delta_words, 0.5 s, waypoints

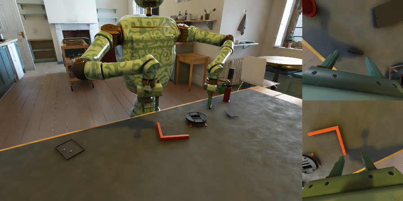R -9 374 725, 0 100 0, -99 0 -12, 52. L 366 453 975, 0 100 0, -38 0 -93, 80. Base. Camera 1252, 0 41 91, 100 1 0

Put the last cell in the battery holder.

L right 8 down 12 near 12 ccw 1 close 20
